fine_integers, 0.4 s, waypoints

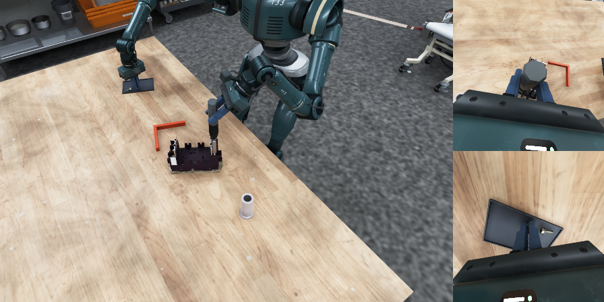R 414 -479 775, 0 0 -100, 99 -11 0, 5. L 574 115 1022, 56 -47 -68, -65 -76 -1, 29. Base. Camera 1113 580 1654, -53 -40 -75, -60 80 0
41360,-47898,77512,-23398,-20942,5,486,57361,11492,102220,24889,-9218,10894,2885,0,0,0

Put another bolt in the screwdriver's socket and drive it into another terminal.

41389,-47889,77502,-23393,-20940,12,32,57409,11510,101811,24937,-9242,10805,13,0,0,0
